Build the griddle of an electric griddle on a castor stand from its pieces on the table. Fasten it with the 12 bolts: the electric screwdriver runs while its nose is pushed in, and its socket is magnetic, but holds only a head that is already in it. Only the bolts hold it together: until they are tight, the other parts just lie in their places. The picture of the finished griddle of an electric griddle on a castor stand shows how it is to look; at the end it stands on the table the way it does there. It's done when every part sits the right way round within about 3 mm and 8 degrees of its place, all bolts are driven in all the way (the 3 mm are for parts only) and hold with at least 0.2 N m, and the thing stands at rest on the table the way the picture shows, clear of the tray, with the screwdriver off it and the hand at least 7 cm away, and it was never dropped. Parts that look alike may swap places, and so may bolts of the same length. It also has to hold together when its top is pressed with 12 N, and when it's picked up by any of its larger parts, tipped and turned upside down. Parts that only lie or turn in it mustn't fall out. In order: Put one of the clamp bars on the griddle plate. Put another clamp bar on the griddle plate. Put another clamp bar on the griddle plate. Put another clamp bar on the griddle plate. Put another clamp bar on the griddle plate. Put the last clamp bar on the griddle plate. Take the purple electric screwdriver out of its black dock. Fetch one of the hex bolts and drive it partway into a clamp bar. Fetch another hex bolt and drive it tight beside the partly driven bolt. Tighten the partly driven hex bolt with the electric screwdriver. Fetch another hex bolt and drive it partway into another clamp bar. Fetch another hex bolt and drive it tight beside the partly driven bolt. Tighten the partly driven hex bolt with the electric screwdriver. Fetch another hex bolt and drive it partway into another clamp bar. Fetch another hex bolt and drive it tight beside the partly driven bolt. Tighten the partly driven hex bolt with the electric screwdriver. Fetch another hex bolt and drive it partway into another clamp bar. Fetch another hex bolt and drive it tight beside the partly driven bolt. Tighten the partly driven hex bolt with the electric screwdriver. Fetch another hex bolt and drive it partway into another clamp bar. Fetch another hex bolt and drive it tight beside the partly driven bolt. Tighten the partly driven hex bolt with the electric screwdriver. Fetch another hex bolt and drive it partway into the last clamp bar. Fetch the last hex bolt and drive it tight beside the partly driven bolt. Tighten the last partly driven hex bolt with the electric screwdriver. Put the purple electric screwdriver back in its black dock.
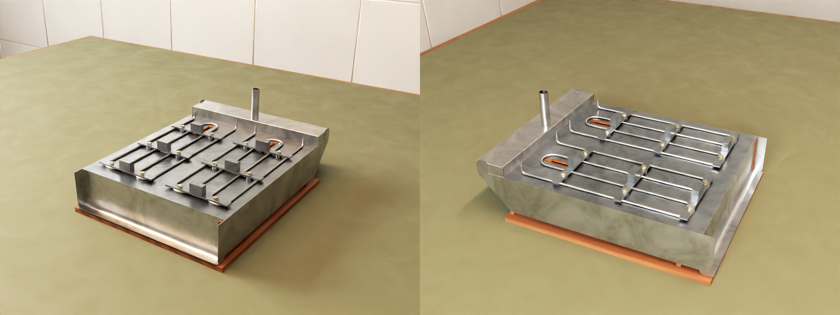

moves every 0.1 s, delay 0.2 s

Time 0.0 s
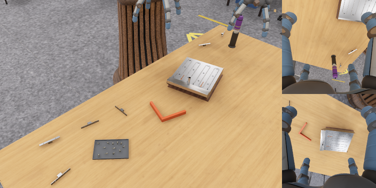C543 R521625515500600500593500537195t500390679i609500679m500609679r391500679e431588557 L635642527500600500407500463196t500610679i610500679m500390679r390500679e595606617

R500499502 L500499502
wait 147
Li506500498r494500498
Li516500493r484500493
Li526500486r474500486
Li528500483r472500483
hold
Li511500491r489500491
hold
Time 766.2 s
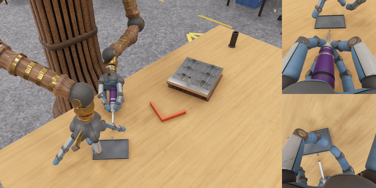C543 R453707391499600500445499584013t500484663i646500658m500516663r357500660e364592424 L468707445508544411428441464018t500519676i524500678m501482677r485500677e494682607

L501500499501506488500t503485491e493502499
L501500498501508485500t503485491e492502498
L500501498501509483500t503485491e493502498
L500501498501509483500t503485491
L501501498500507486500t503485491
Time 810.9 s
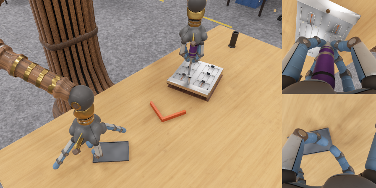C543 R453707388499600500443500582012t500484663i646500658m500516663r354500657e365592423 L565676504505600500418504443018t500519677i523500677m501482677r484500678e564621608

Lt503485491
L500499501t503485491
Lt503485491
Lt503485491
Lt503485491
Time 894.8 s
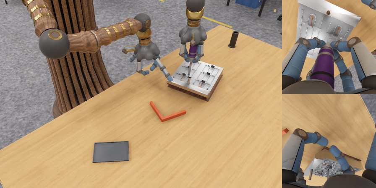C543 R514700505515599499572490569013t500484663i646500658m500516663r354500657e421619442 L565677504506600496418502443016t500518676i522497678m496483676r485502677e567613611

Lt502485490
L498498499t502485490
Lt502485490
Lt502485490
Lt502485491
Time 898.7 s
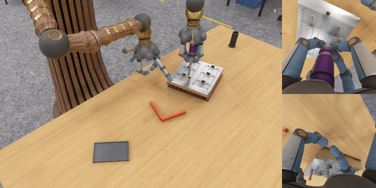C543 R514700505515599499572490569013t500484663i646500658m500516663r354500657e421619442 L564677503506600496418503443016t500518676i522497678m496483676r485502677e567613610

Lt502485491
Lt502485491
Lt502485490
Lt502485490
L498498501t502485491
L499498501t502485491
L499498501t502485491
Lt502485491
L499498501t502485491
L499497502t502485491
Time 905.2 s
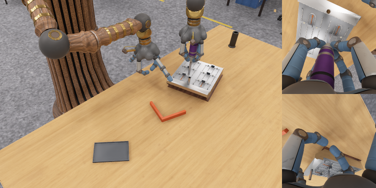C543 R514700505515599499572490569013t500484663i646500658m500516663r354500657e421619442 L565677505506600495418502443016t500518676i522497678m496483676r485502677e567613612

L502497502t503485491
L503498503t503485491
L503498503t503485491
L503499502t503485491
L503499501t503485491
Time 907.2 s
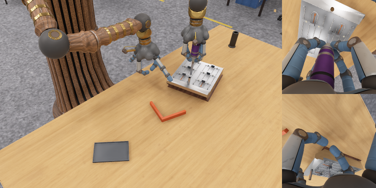C543 R514700505515599499572490569013t500484663i646500658m500516663r354500657e421619442 L568677505506600495418502443016t500518676i522497678m496483676r485502677e567612613

Lt503485491
L498498498t503485491
Lt503485491
L498498499t503485491
L497497499t503485491
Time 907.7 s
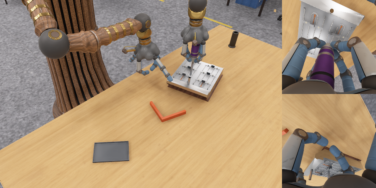C543 R514700505515599499572490569013t500484663i646500658m500516663r354500657e421619442 L567677504506600495418502443016t500518676i522497678m496483676r485502677e567613612

Lt503485491
Lt503485491
L498498500t503485491
Lt503485491
L498498499t503485491
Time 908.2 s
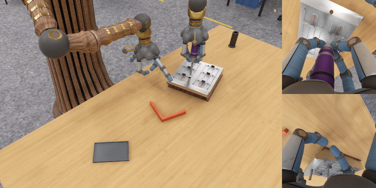C543 R514700505515599499572490569013t500484663i646500658m500516663r354500657e421619442 L567677504506600495418502443016t500518676i522497678m496483676r485502677e567613611

L497498499t503485491
Lt503485491
L498498499t503485491
Lt503485491r515498491
Lt503485491
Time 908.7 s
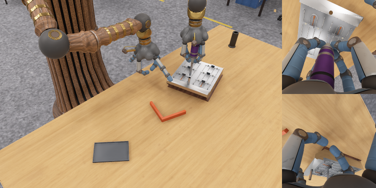C543 R514700505515599499572490569013t500484663i646500658m500516663r354500657e421619442 L566677504506600495418502443016t500518676i522497678m496483676r485502677e567613611

Lt503485491
Lt503485491
Lt503485491
Lt503485491
Lt503485491
Lt503485491
Lt503485491
Lt503485491
Lt503485491
Lt503485491
Lt503485491
Lt503485491
Lt503485491
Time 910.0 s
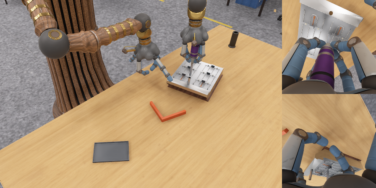C543 R514700505515599499572490569013t500484663i646500658m500516663r354500657e421619442 L566677503506600495418502443016t500518676i522497678m496483676r485502677e567613611

Lt503485491
Lt503485491
Lt503485491
Lt503485491
Lt503485491
Lt503485491
Lt503485491
Lt503485491
Lt503485491
Lt503485491
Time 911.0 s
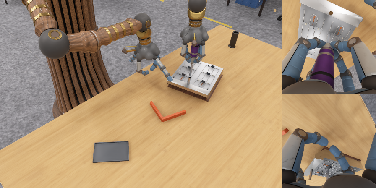C543 R514700505515599499572490569013t500484663i646500658m500516663r354500657e421619442 L566677503506600495418502443016t500518676i522497678m496483676r485502677e567613611

Lt503485491
Lt503485491
Lt503485491
Lt503485491
Lt503485491
Lt503485491
Lt503485491
Lt503485491
Lt503485491
Lt503485491
Lt503485491
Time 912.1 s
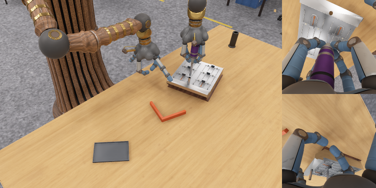C543 R514700505515599499572490569013t500484663i646500658m500516663r354500657e421619442 L566677503506600495418502443016t500518676i522497678m496483676r485502677e567613611

Lt503485491
Lt503485491
Lt503485491
Lt503485491
Lt503485491
L498497501t503485491
L499497502t503485491
L500496502t503485491r515499491
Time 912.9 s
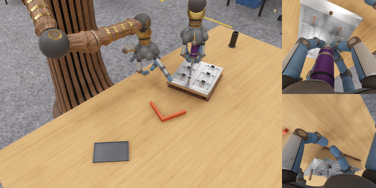C543 R514700505515599499572490569013t500484663i646500658m500516663r354500657e421619442 L566677503506600495418502443016t500518676i522497678m496483676r485502677e567613611

L499495501t503485491
L498494500t503485491
L498493500t503485491
L497493500t503485491
L495493500t503485491
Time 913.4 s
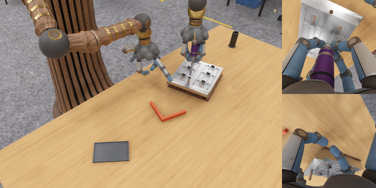C543 R514700505515599499572490569013t500484663i646500658m500516663r354500657e421619442 L567676504506600495418502443016t500518676i522497678m496483676r485502677e567612611

L494493500t503485491
L494494501t503485491
L495496501t503485491e501497498
Lt503485491
L498498499t503485491
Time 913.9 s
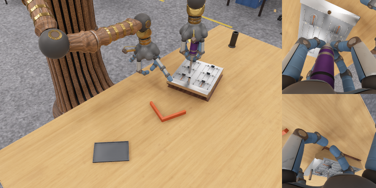C543 R514700505515599499572490569013t500484663i646500658m500516663r354500657e421619442 L565674504506600495418502443016t500518676i522497678m496483676r485502677e567612611

Lt503485491
Lt503485491
Lt503485491
Lt503485491
Lt503485491
Lt503485491
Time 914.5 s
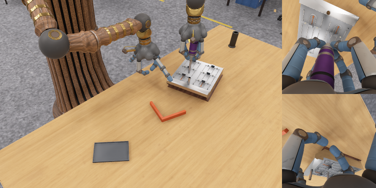C543 R514700505515599499572490569013t500484663i646500658m500516663r354500657e421619442 L564674504506600495418502443016t500518676i522497678m496483676r485502677e567611611

Lt503485491
Lt503485491
Lt503485491
Lt503485491
Lt503485491
L499499500t503485491
Lt503485491
L498500499t503485491
L498501499t503485491
L498502499t503485491
L498502499t503485491
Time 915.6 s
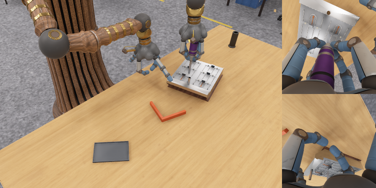C543 R514700505515599499572490569013t500484663i646500658m500516663r354500657e421619442 L564674504506600495418502443016t500518676i522497678m496483676r485502677e567611611

Lt503485491
L498500500t503485491r515498491
Lt503485491
L499499501t503485491
L499499501t503485491
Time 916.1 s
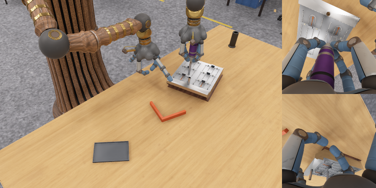C543 R514700505515599499572490569013t500484663i646500658m500516663r354500657e421619442 L564676503506600495418502443016t500518676i522497678m496483676r485502677e567612610

Lt503485491
L498498500t503485491
Lt503485491
Lt503485491
Lt503485491
Lt503485491
Lt503485491
Lt503485491
Lt503485491
Lt503485491
Lt503485491
Lt503485491
Lt503485491
Lt503485491
Lt503485491
Lt503485491
Lt503485491
Lt503485491
Lt503485491
Lt503485491
Lt503485491
Lt503485491
Lt503485491
Lt503485491
Lt503485491
Lt503485491
Lt503485491
Lt503485491
Lt503485491
Lt503485491
Lt503485491
Lt503485491
Lt503485491
L498497499t503485491
Lt503485491
Lt503485491
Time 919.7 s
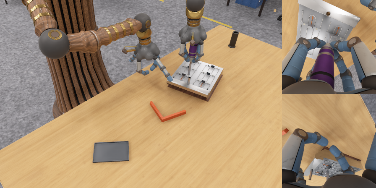C543 R514700505515599499572490569013t500484663i646500658m500516663r354500657e421619442 L564677503506600495418502443016t500518676i522497678m496483676r485502677e567613611

L498498500t503485491r515499491
Lt503485491
Lt503485491
Lt503485491
Lt503485491
Lt503485491
Lt503485491
Lt503485491
Lt503485491
Lt503485491
Lt503485491
Lt503485491
Lt503485491
Lt503485491
Lt503485491
Lt503485491
Lt503485491
Lt503485491
Lt503485491
Lt503485491
Lt503485491
Lt503485491
Lt503485491
Lt503485491
Lt503485491
Lt503485491
Lt503485491
Lt503485491
Lt503485491
Lt503485491
Lt503485491r515498491
Lt503485491
Lt503485491
Lt503485491
Lt503485491
Lt503485491
Lt503485491
L498499500t503485491
Lt503485491
L499499500t503485491
Lt503485491
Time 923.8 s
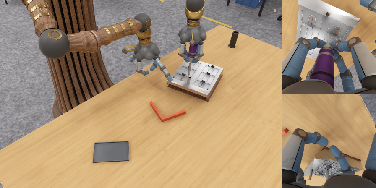C543 R514700505515599499572490569013t500484663i646500658m500516663r354500657e421619442 L564677503506600495418502443016t500518676i522497678m496483676r485502677e567613610

Lt503485491
L498498500t503485491
Lt503485491
L498499500t503485491
L499499500t503485491
Lt503485491
Lt503485491
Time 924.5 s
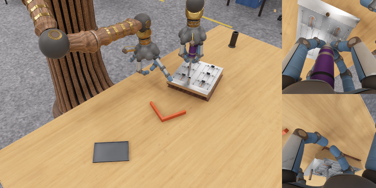C543 R514700505515599499572490569013t500484663i646500658m500516663r354500657e421619442 L564677503506600495418502443016t500518676i522497678m496483676r485502677e567613610

Lt503485491
Lt503485491m508521487
Lt503485491
Lt503485491
Lt503485491
Lt503485491
Lt503485491
Lt503485491
Lt503485491
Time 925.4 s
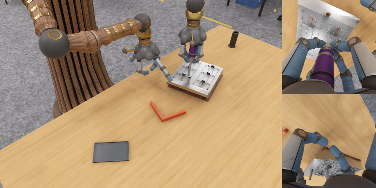C543 R514700505515599499572490569013t500484663i646500658m500516663r354500657e421619442 L564677503506600495418502443016t500518676i522497678m496483676r485502677e567613610

Lt503485491
Lt503485491
Lt503485491
Lt503485491
Lt503485491
Lt503485491
Lt503485491
Lt503485491
Lt503485491
Lt503485491
Lt503485491
Lt503485491
Lt503485491
Lt503485491
Lt503485491
Lt503485491
Lt503485491
Lt503485491
Lt503485491
Lt503485491
Lt503485491r515499491
Lt503485491
Lt503485491
Lt503485491
Lt503485491
Lt503485491
L498499500t503485491
Lt503485491
Lt503485491
L499499501t503485491
L498499501t503485491
Lt503485491
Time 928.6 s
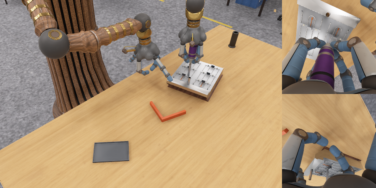C543 R514700505515599499572490569013t500484663i646500658m500516663r354500657e421619442 L564678503506600495418502443016t500518676i522497678m496483676r485502677e567613610

L497499500t503485491i465503475
L497499499t503485491
L498499498t503485491
L501499499t503485491m509522486
Lt503485491
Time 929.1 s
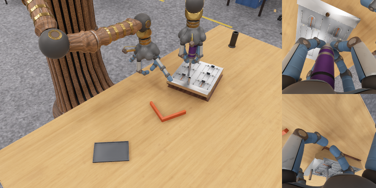C543 R514700505515599499572490569013t500484663i646500658m500516663r354500657e421619442 L564678503506600495418502443016t500518676i522497678m496483676r485502677e566614610

L500499502t503485491
L498499503t503485491r515498491
L497499502t503485491
L497499500t503485490
L498499498t503485490e501497495
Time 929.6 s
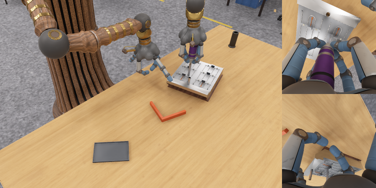C543 R514700505515599499572490569013t500484663i646500658m500516663r354500657e421619442 L564678503506600495418502443016t500518676i522497678m496483676r485502677e566614610

Lt503485491
L500499499t503485491
L500499500t503485491
L499500501t503485491
L498501501t503485491
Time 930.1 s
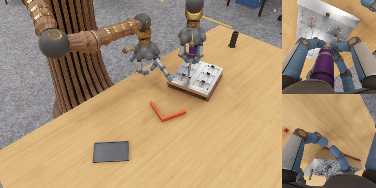C543 R514700505515599499572490569013t500484663i646500658m500516663r354500657e421619442 L564678503506600496418502443016t500518676i522497677m496483676r485502677e567613610

L497503501t503485491
L497503500t503485491
L498503499t503485491
L499503500t503485491
Lt503485491
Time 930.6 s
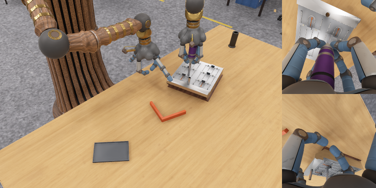C543 R514700505515599499572490569013t500484663i646500658m500516663r354500657e421619442 L564679503506600495418502443016t500518676i522497677m496483676r485502677e566614610

L499502501t503485491
Lt503485491
Lt503485491
L498502500t503485491
Lt503485491
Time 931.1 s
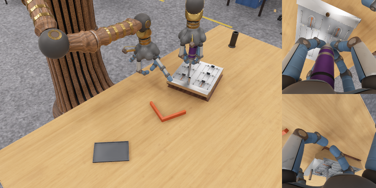C543 R514700505515599499572490569013t500484663i646500658m500516663r354500657e421619442 L564679503506600495418502443016t500518676i522497677m496483676r485502677e566614610

Lt503485491
Lt503485491
L498502500t503485491
Lt503485491
Lt503485491
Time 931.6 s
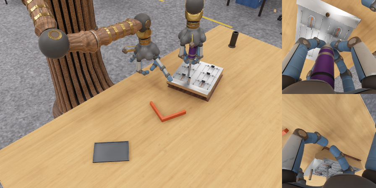C543 R514700505515599499572490569013t500484663i646500658m500516663r354500657e421619442 L564679503506600495418502443016t500518676i522497677m496483676r485502677e566614610

L499502501t503485491
Lt503485491i466503476
Lt503485491
Lt503485491
L499502500t503485491
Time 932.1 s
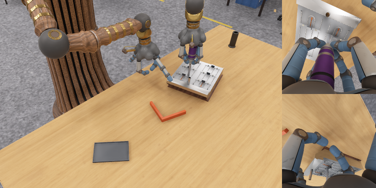C543 R514700505515599499572490569013t500484663i646500658m500516663r354500657e421619442 L564679503506600495418502443016t500518676i522497677m496483676r485502677e566614610

Lt503485491
L498502500t503485491
Lt503485491
Lt503485491
L498502500t503485491
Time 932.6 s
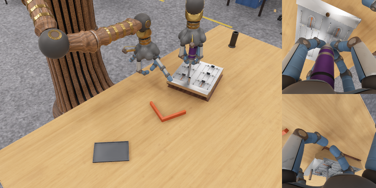C543 R514700505515599499572490569013t500484663i646500658m500516663r354500657e421619442 L564679503506600495418502443016t500518676i522497677m496483676r485502677e566614610

Lt503485491
L499502500t503485491
Lt503485491
Lt503485491
Lt503485491
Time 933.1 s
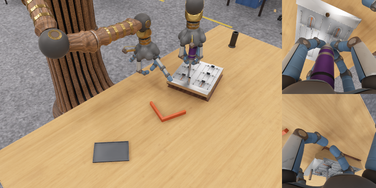C543 R514700505515599499572490569013t500484663i646500658m500516663r354500657e421619442 L564680503506600495418502443016t500518676i522497677m496483676r485502677e566614610

Lt503485491i467511477m515518489r513492493
Lt503485491i468514477m517516490r513489493
Lt503485490m516517488
Lt503485490i466512476
Lt503485490i466512475r513490492
